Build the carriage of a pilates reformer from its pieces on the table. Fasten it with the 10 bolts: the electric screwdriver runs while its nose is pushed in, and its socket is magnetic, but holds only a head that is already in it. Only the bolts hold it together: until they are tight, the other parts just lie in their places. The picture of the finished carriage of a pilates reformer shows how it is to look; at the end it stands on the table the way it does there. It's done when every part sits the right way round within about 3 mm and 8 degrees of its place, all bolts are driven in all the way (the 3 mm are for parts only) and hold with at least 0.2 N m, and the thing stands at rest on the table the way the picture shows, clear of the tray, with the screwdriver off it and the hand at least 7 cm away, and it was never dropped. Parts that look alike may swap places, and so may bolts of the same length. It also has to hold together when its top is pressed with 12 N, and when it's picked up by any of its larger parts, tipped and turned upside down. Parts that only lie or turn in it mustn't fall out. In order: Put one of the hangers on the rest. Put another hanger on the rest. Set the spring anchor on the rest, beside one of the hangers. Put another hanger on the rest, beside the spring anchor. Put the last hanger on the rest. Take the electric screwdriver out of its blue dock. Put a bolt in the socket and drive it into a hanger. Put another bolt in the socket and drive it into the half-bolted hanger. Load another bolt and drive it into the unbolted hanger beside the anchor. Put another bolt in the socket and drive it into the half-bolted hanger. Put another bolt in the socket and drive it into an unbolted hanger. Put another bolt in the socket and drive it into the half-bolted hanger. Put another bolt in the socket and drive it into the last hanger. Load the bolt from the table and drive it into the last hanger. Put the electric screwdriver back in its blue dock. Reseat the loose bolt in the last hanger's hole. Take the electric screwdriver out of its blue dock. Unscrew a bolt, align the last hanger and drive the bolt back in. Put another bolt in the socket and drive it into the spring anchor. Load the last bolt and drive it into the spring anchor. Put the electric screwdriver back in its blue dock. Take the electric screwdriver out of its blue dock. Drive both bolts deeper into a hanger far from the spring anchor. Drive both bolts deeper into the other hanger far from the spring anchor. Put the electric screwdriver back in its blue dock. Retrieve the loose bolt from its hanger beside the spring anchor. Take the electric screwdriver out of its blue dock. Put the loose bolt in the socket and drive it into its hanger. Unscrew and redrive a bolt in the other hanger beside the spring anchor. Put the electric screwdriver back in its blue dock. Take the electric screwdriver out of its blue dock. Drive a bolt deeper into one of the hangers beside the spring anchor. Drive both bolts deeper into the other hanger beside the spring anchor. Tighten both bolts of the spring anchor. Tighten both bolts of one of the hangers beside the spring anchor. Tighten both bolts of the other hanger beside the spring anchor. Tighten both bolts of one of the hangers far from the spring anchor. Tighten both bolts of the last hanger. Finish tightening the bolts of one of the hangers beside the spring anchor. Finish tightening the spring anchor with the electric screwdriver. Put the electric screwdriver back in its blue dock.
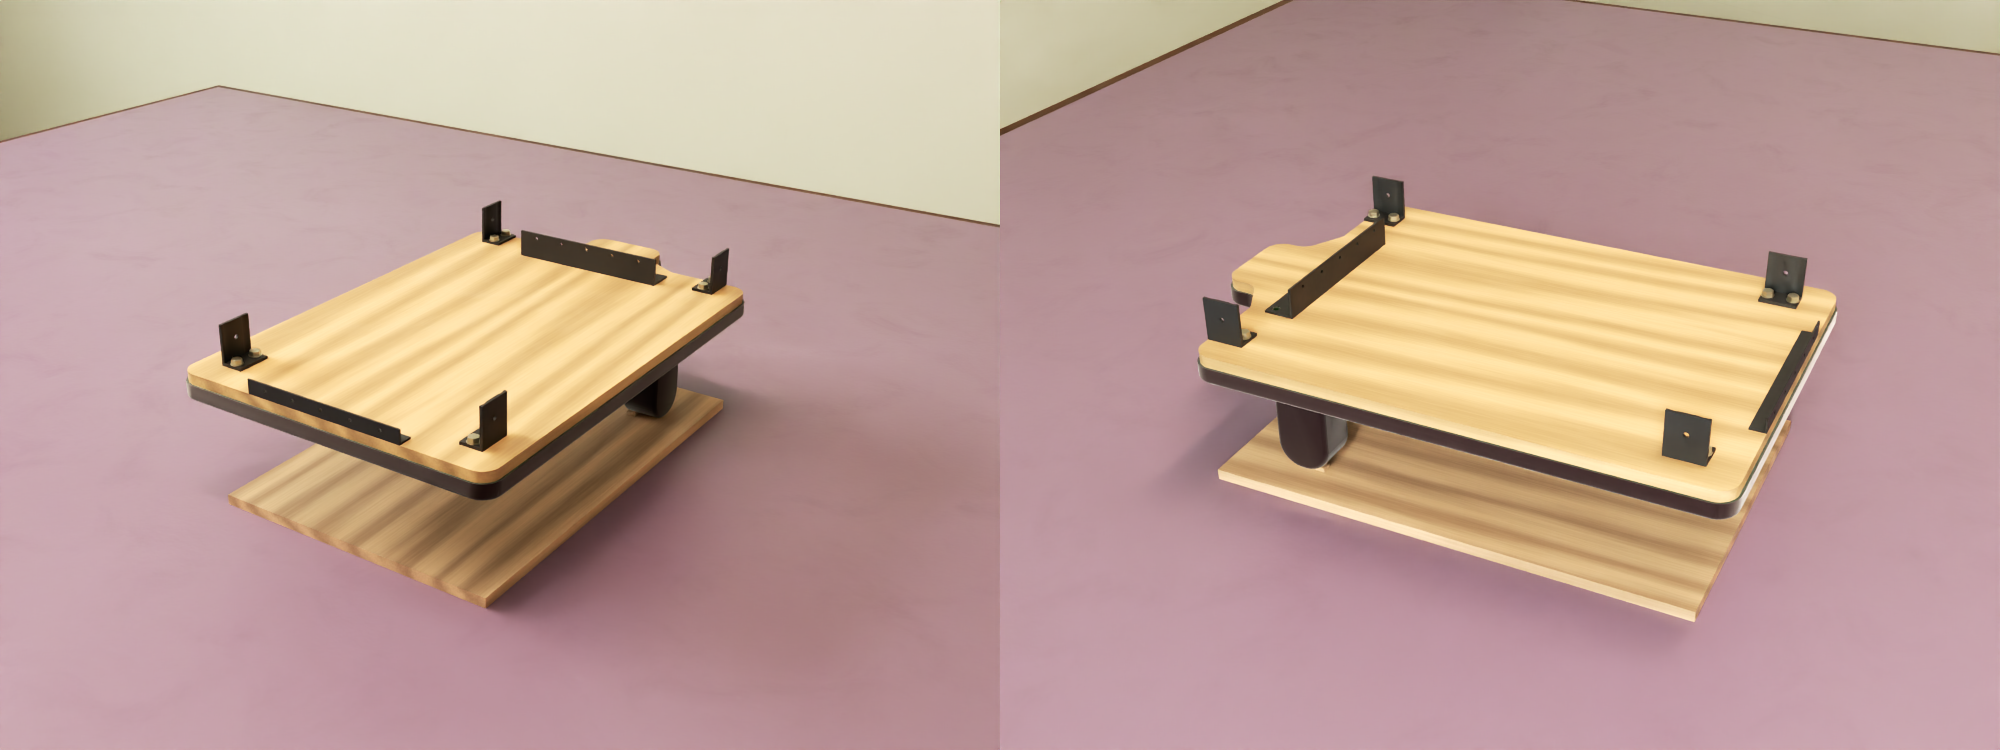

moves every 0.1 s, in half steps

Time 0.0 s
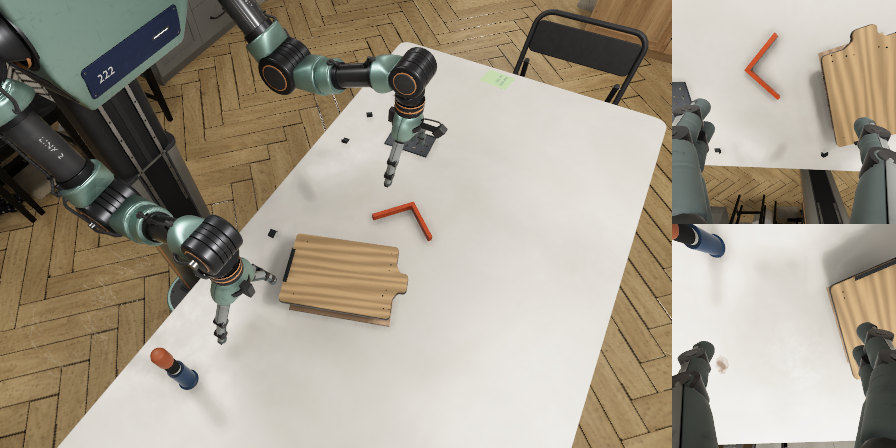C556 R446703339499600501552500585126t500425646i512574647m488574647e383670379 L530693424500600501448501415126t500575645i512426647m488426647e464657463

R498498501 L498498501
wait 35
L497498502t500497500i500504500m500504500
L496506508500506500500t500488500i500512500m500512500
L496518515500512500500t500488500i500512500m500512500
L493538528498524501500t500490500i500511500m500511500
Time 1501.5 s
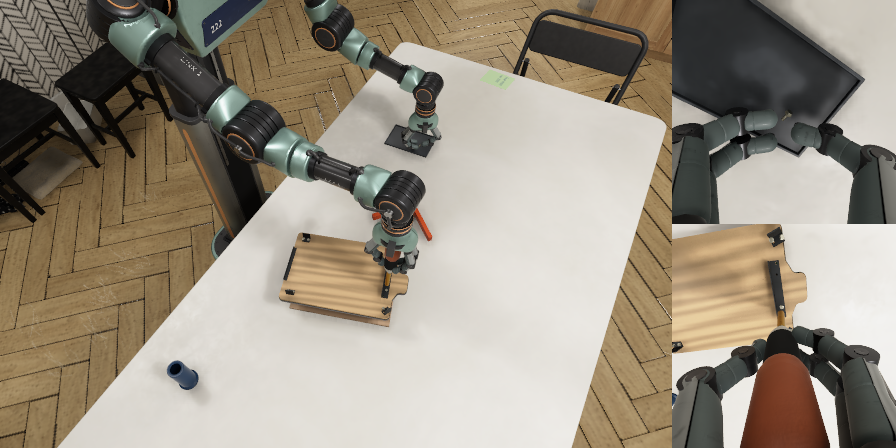C556 R521715368499600499595500470018t500478645i512515646m488512646e453654410 L555770506499600500600501502011t500515629i512487631m488487631e489682538

L498514501
L498508501
L498506501
Lt500495500i500505500m500505500
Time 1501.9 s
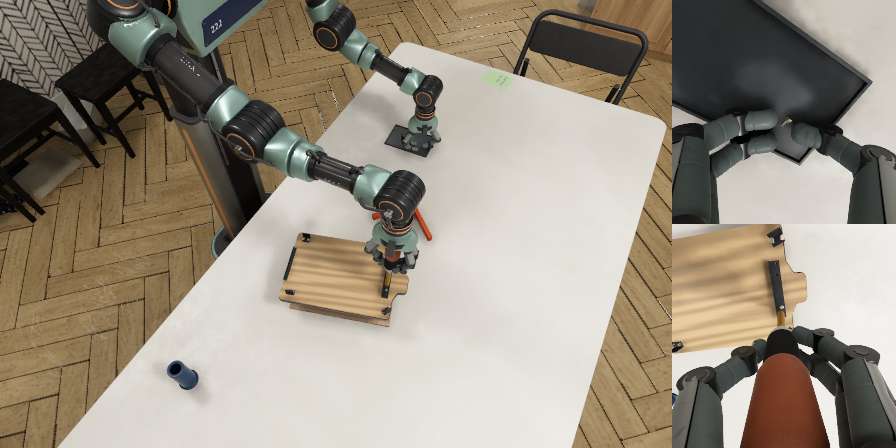C556 R520715368499600499595500470018t500478645i512515646m488512646e453654410 L555772506499600500600501502011t500514629i512487631m488487630e490681537

hold
Lt500495500i500505500m500505500
Lt500496500i500505500m500505500
Lt500497500i500505500m500505500
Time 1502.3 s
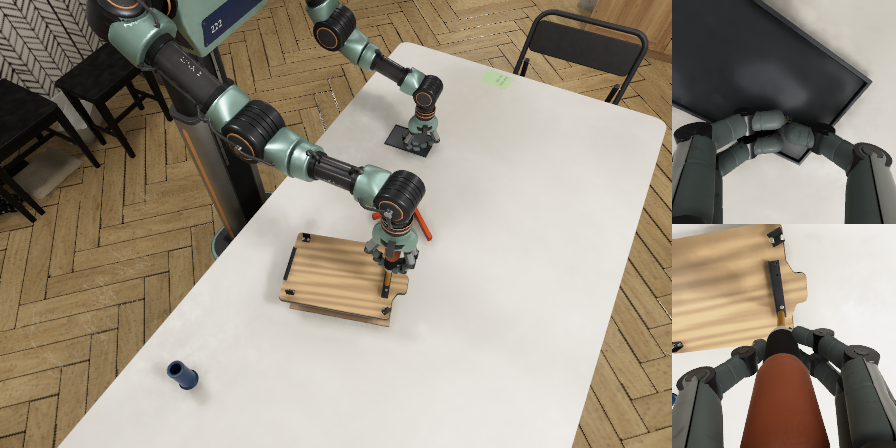C556 R520715368499600500595500470018t500478645i512515646m488512646e453654410 L555772506499600500600501502000t500508629i512493631m488493631e490681537

Lt500496500
Lt500499499i500501499m500501499
Lt500497498i500503498m500502498
Lt500496497i500504498m500504498
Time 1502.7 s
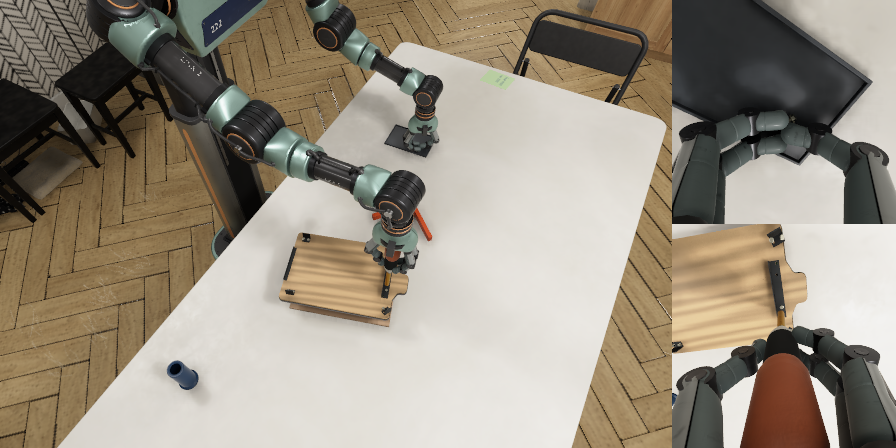C556 R521715368499600499595500470018t500478645i512515646m488512646e453654410 L555772506499600500600501502000t500506629i512496630m488496630e490681537

hold
L498496501t500498499i500502500m500502500
L498494501
L498490501
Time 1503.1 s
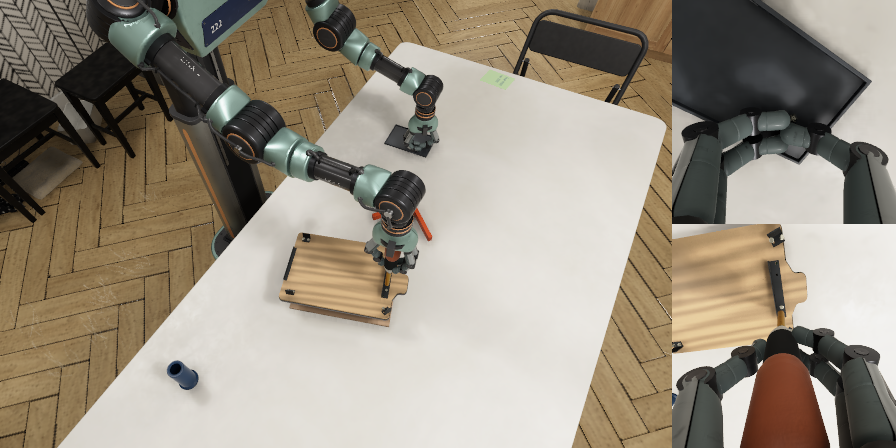C556 R521715368499600499595500470018t500478645i512515646m488512646e453654410 L555772506499600500600501502000t500506629i512496630m488497630e490681537

L497484500i500502499
L497478500
L497470502
L497466502
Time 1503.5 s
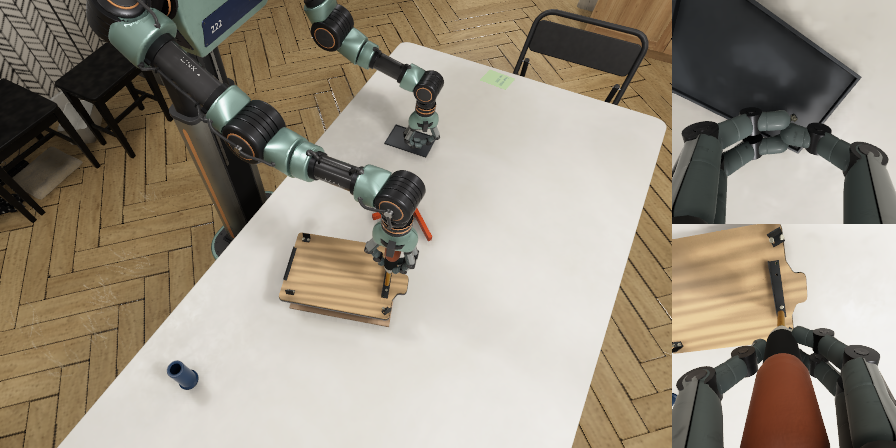C556 R521715368499600500595500470018t500478645i512515646m488512646e453654410 L555767506499600500600501502000t500506629i512497630m488497630e488682539

L497466502
L496474501
hold
hold
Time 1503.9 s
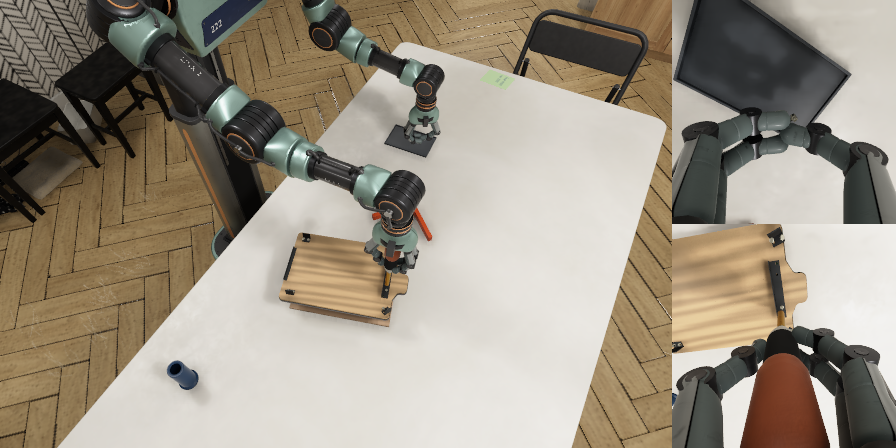C556 R520715368499600499595500470018t500478645i512515646m488512646e453654410 L555763506499600500600501502000t500506629i512497630m488497630e487683540

hold
L500498500
hold
hold
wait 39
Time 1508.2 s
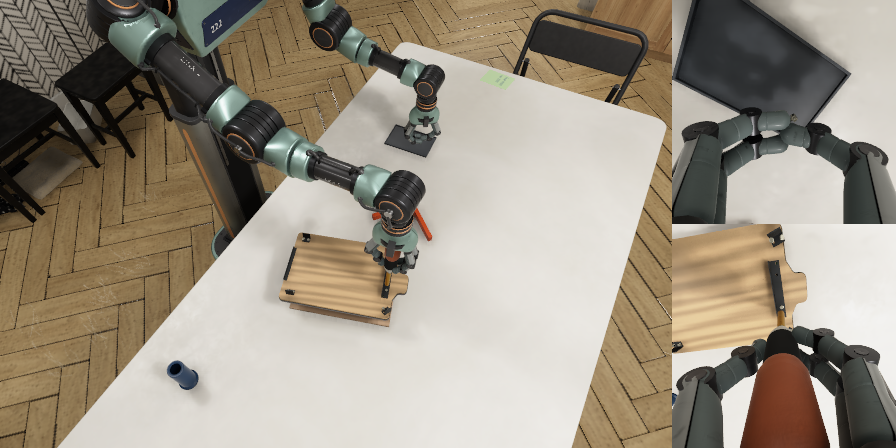C556 R521715368499600499595500470018t500478645i512515646m488512646e453654410 L555764506499600500600501502000t500506629i512497630m488497630e487683540

R497492502 L496498495497494500500
R497486502 L494498485494486502500
R499476508503504498500 L491500467489468506500
R504468519506512495500 L488500447483448510500
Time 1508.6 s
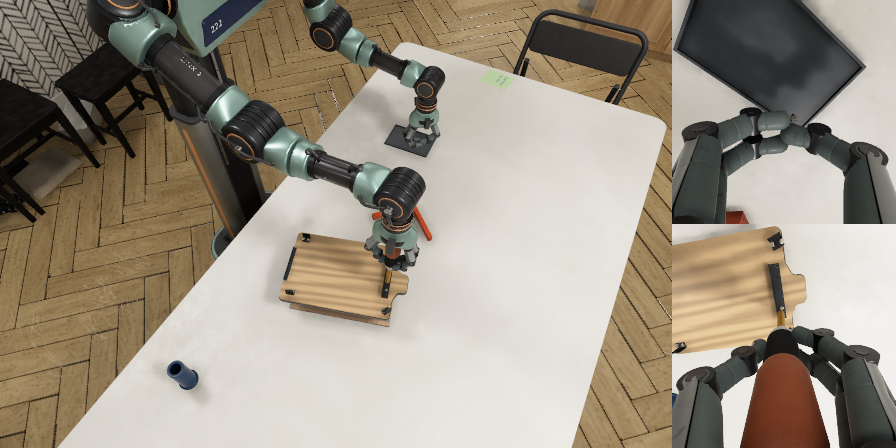C556 R521712369500600501595500468018t500478645i512515646m488512646e452654410 L554764501497600495598504517000t500506629i512497630m488497630e487683539

R516464535511522492500 L484500427477430517500
R526462555516532488500 L479496411473414525500
R531462572522542486500 L478492399473404530500
R532464583528548487500 L476488401473402535500
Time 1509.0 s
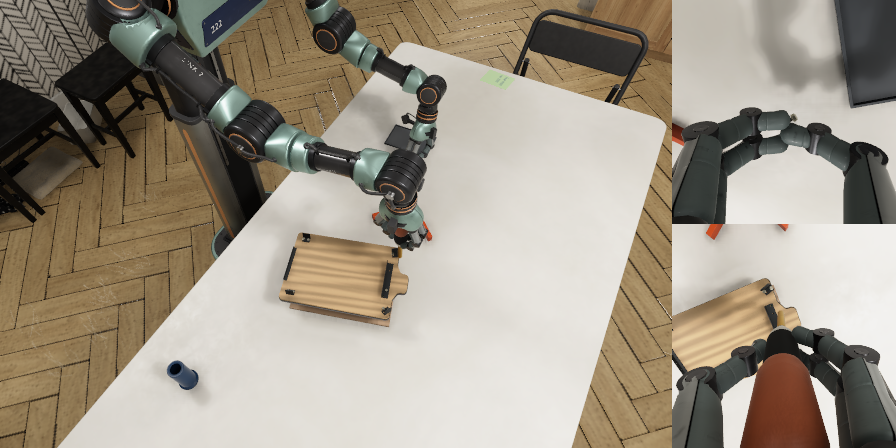C556 R527705381510599512584498446018t500478645i512515646m488512646e452656413 L550763481489596473569527568000t500506629i512497630m488497630e490681533

R530464587532548489500 L479482404475404541500
R528464589533546491500 L477478405476404548500
R521474579530540493500 L482472409479406553500
R516486565524532495500 L483470413480410557500
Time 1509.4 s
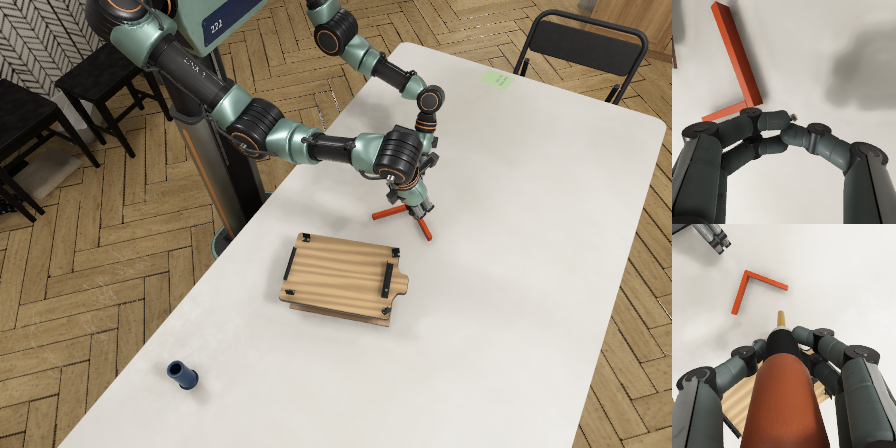C556 R533700398522594527564507423018t500478645i512515646m488512646e452660418 L546759461485585449500551586000t500506629i512497630m488497630e491679528

R512502550518522497500 L486464411482412563500
R509514533510510497500 L487464415484416566500m500502499
R507518522 L487458415485416571500t500497499
R504514512 L489458421486420575500t500497498i500503499m500503499
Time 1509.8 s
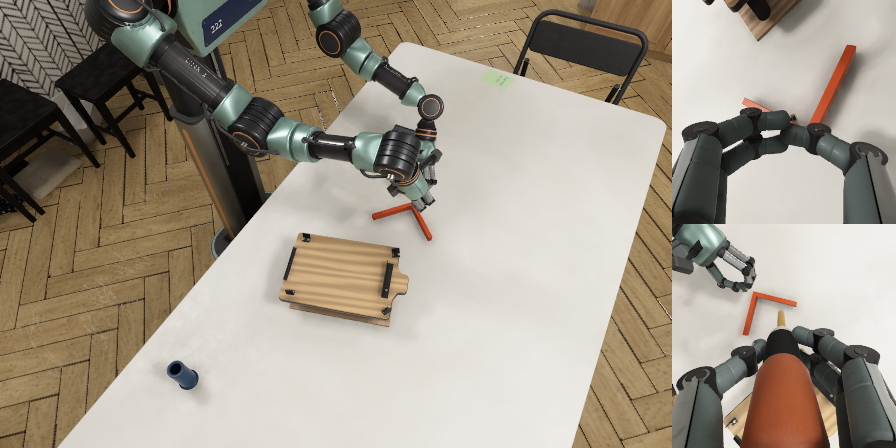C556 R536703404525591532558512420018t500478645i512515646m488512646e451663422 L544751443484570431430542559000t500506629i512497630m488497630e493677523

R501508504500500500500 L493458426487426577500t500496498
L495456429488428581500
L494454432489430586500t500497498
L494454435489436586500i500502499m500501499
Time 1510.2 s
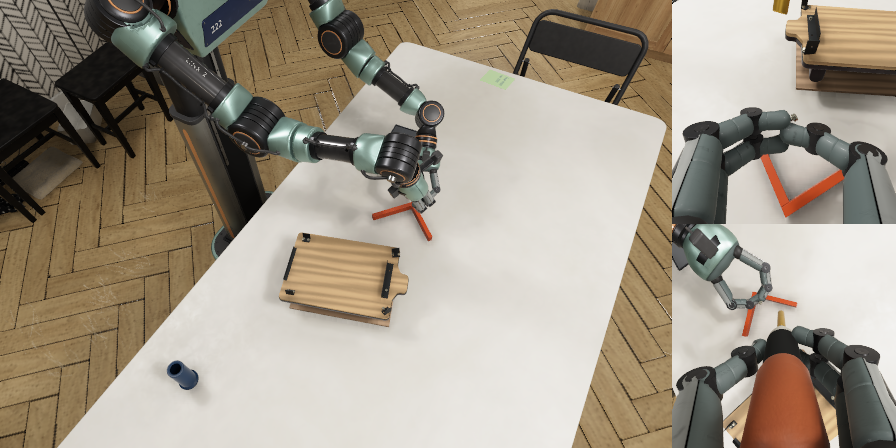C556 R536704404525591532558512420018t500478645i512515646m488512646e451663422 L544742427486555418401493513000t500505629i512497630m488497630e494674517

L495454439489440583500
R497496502 L496460451490448577500
L495468464491460562500m500502499
L498478477494474542500
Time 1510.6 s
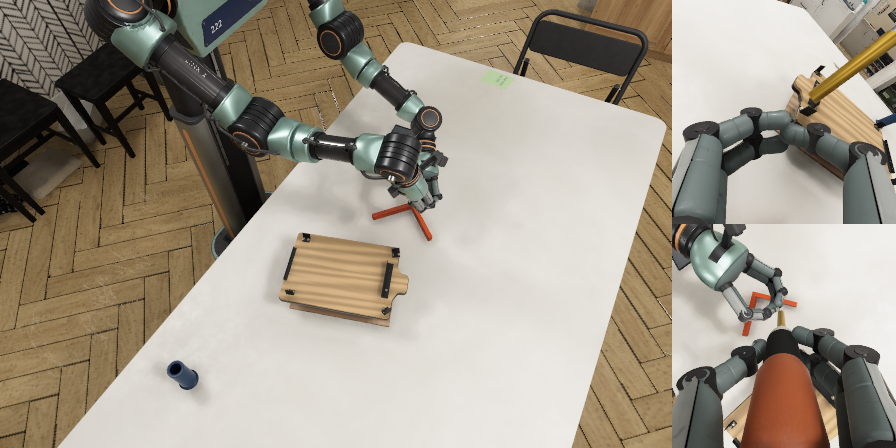C556 R536704404525591532558512420018t500478645i512515646m488512646e451663422 L544735417490543410417447483000t500505629i512497630m488497630e494672513

L496486488496484525500
hold
hold
hold
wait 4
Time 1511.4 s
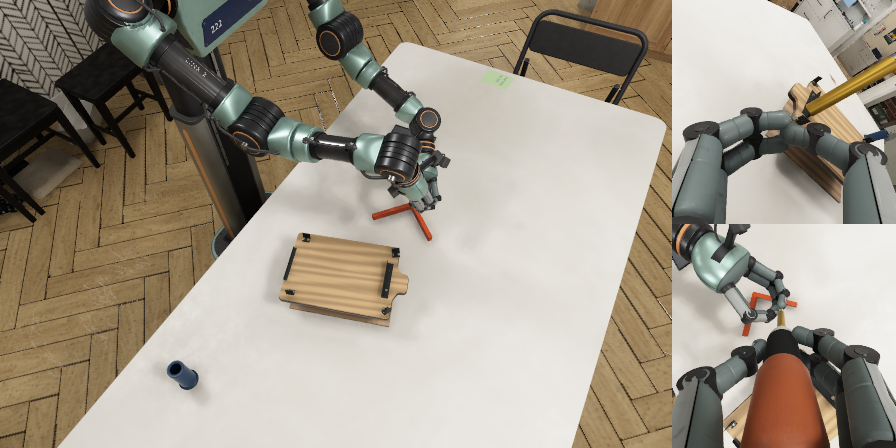C556 R536704405525591532558512420018t500478645i512515646m488512646e451663422 L544735416491542410422441480000t500505629i512497630m488497630e494672513

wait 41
R498498501
R500502503
R501504504
R502504506
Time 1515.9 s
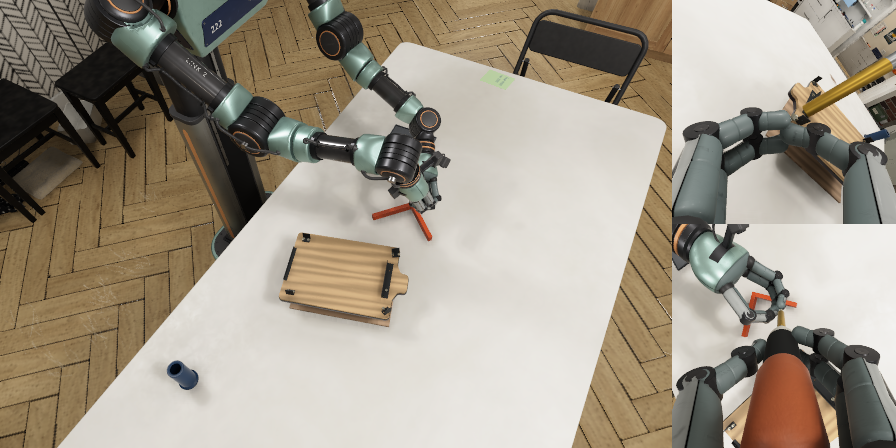C556 R536705405525591532558512420018t500478645i512515646m488512646e451663422 L544735416491542410422441480000t500505629i512497630m488497630e494672513

R501504504
R501502504
R498502504
R498500504
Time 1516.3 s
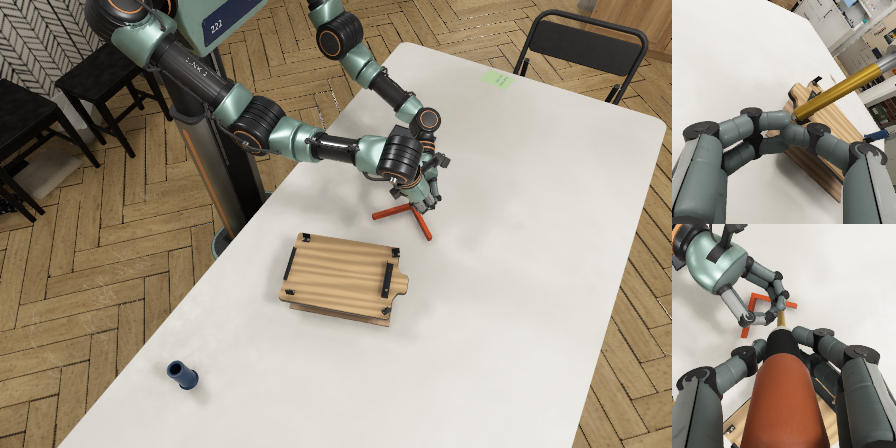C556 R537706405525591532558512420018t500478645i512515646m488512646e452662423 L544735416491542410422441480000t500505629i512497630m488497630e494672513

R498502504
hold
R500500503494480492500
R500498503486448481500
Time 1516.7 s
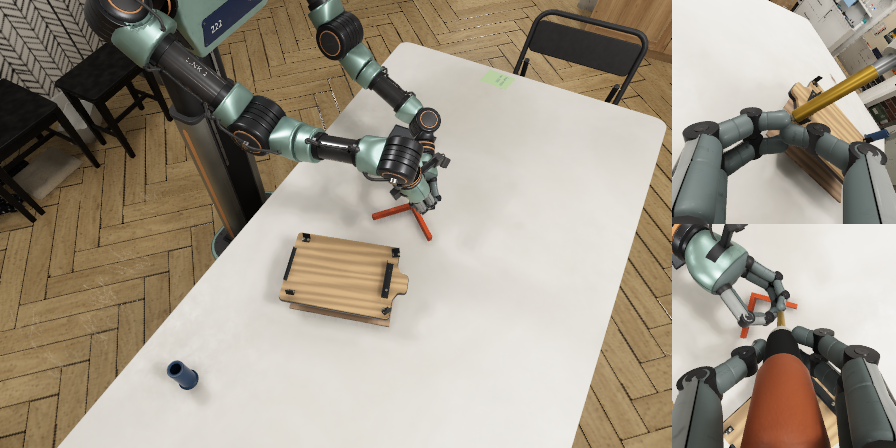C556 R537707406525591532562510422018t500478645i512515646m488512646e452662423 L544735416491542410422441480000t500505629i512497631m488497630e494672513

R500496503480426473500
R498494504477422469500 L497494502
R497496502488460484500 Lt500498499i500502499m500501499
R497498502506522508500
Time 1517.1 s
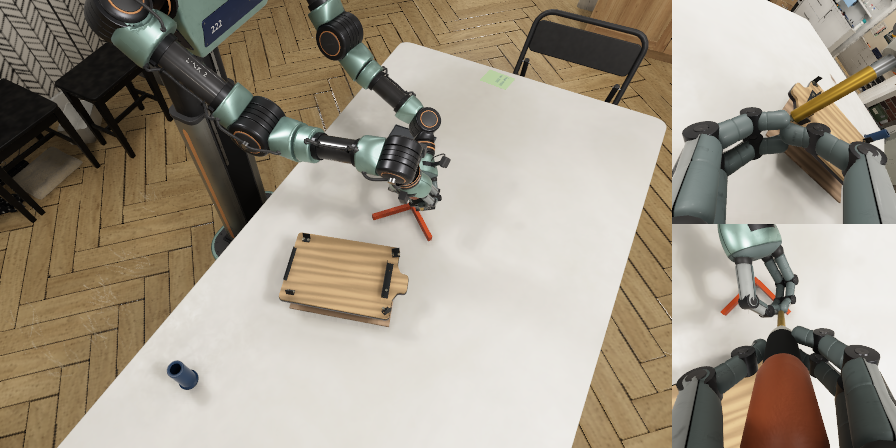C556 R537707406527591532590489457018t500478645i512515646m488512646e451663423 L544735416491542410422441480000t500505629i512496631m488497630e494672513

R497498500518566524500 Lm500502499
R496498501523580531500 Lt500497498i500503498
R496498501523582531500
R494496502522584533500 Lt500498499i500502499m500501500
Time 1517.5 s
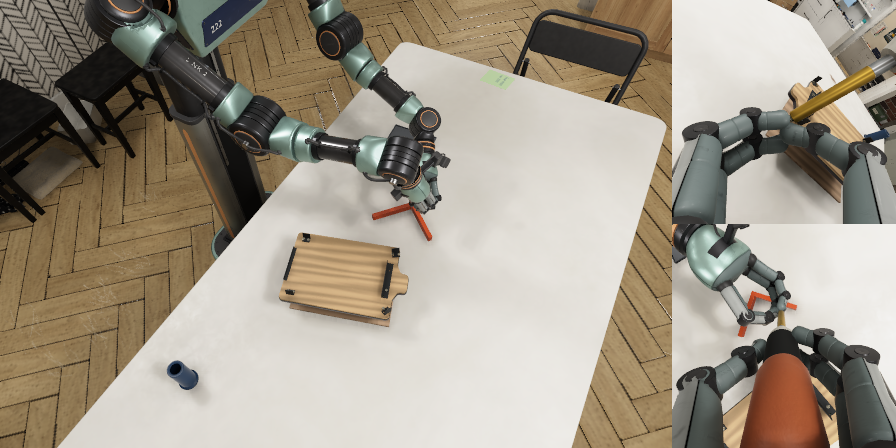C556 R537707406525591532557512419018t500478645i512515646m488512646e452662423 L544735416491542410422441480000t500505629i512496631m488497630e494672513

R494496502521582532500 Lm500501499
R494496502521580532500 Lm500502499
R497496502511538514500
R498496501494478492500 Lt500497498i500502498
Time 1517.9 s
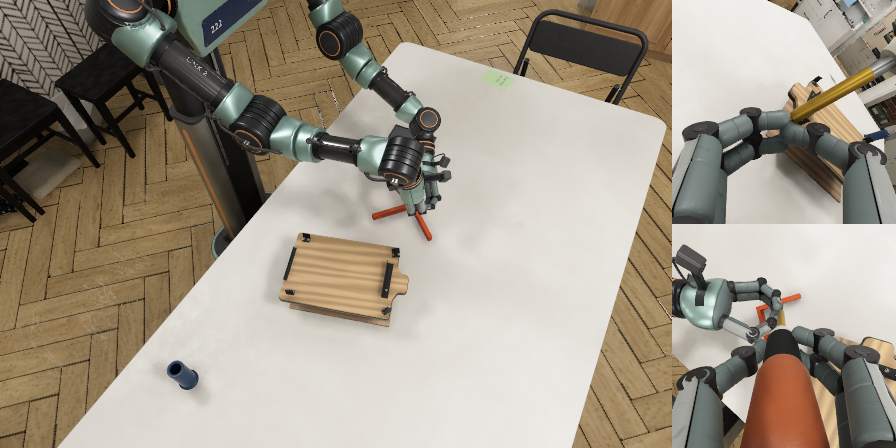C556 R537707406523592532510531405018t500478645i512515646m488512646e452662422 L544735416491542410422441480000t500505629i512496631m488497630e494672513

R498496501481434474500
R498496501477420469500
R498494501482438476500 Li500503498
R497492500492472489500
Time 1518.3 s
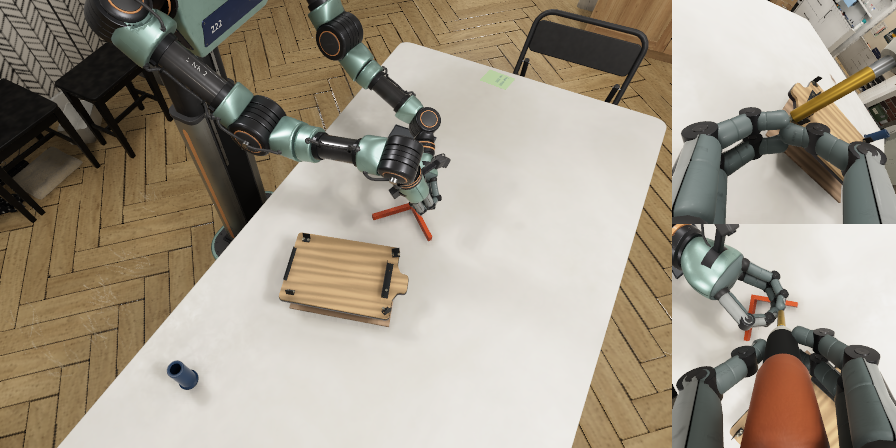C556 R537707406525592531555513418018t500478645i512515646m488512646e452662423 L544735416491542410422441480000t500505629i512496631m488497630e494672513

R497492500
R497492500
R497492500
R496494501500500500500
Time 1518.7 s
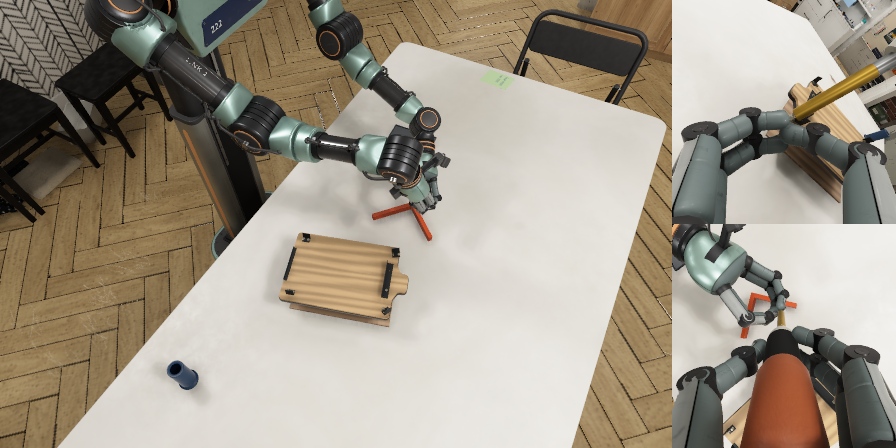C556 R537706405525592531558512419018t500478645i512515646m488512646e452662423 L544735416491542410422441480000t500505629i512496631m488497630e494672513

L497496502
R497496502
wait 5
R498494501
hold
hold
